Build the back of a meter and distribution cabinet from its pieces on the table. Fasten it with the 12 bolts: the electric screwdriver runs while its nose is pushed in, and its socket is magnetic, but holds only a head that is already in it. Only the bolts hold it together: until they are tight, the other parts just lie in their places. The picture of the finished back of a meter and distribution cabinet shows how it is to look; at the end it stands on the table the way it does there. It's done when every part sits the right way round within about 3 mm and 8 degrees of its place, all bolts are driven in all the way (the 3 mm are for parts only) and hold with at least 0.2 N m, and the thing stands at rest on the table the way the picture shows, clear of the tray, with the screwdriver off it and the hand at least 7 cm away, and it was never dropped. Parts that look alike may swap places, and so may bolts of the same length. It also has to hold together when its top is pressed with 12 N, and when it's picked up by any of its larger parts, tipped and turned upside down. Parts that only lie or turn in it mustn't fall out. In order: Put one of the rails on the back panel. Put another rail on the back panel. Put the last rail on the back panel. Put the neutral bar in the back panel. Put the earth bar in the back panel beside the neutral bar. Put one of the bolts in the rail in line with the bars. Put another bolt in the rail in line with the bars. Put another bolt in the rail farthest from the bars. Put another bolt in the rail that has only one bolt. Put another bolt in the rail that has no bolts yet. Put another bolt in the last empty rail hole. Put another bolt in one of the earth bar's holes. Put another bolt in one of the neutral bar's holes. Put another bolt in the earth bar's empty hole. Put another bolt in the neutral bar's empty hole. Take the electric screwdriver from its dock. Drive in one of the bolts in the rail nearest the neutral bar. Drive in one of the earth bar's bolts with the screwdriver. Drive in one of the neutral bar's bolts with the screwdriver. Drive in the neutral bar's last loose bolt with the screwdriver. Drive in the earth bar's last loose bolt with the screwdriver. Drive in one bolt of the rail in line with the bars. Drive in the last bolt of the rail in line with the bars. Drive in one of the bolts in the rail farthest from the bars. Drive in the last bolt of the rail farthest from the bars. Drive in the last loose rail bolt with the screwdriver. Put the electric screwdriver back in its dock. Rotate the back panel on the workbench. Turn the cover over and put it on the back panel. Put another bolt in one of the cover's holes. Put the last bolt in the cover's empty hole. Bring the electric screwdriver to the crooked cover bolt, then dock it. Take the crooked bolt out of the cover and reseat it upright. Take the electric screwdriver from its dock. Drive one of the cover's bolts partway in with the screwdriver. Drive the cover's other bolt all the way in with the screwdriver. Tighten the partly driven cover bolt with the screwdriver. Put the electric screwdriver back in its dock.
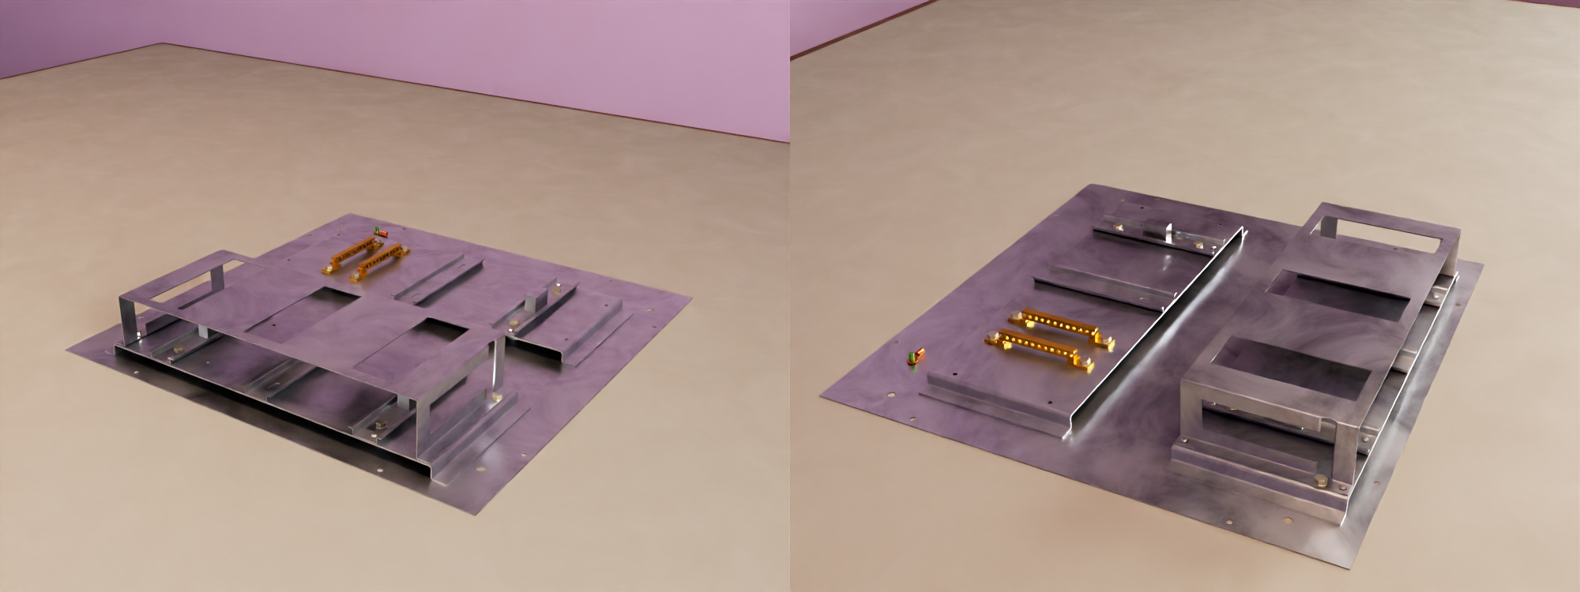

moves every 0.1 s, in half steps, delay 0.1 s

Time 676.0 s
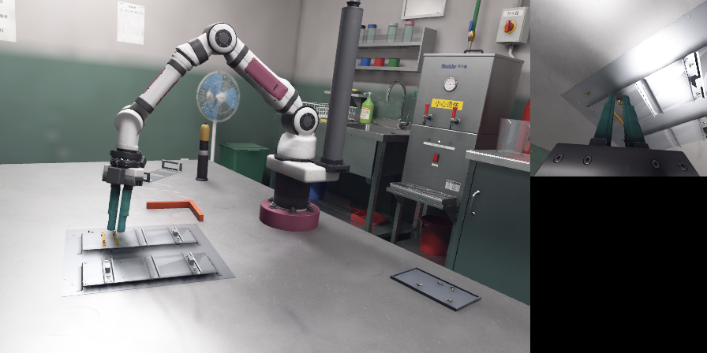C513 R420590467496598481597499475013

R500484500
R500474498
R507468488500502500500
R516468477500504500500
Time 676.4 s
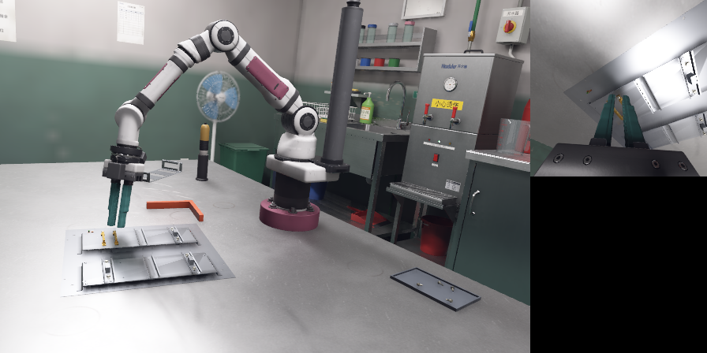C513 R420586467496598481597499475013

R527472460500508498500
R544480443500512496500
R553486432502514496500
R556486426502514498500
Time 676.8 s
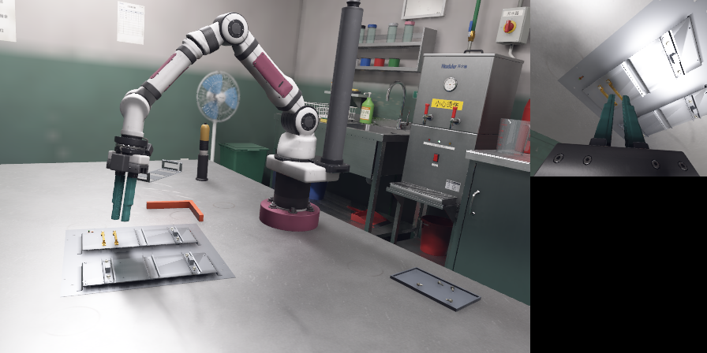C513 R426580458495598482595499469013

R562486422500516498500
R570492425500516496500
R579494430500516496500
R587492432500516496503
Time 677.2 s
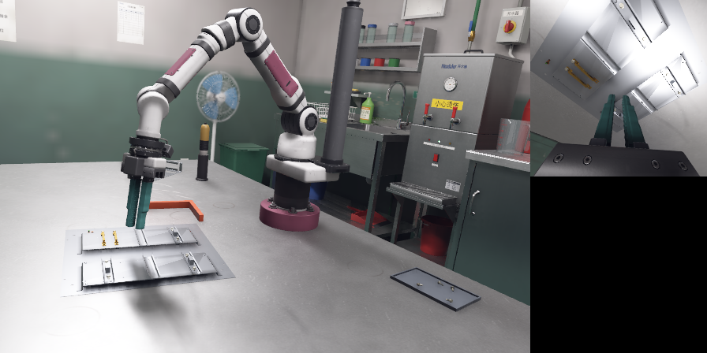C513 R438578444494599484591499460013

R591494437500516496500
R593496441500516494500
R594496447500516494496
R594494453500518496500
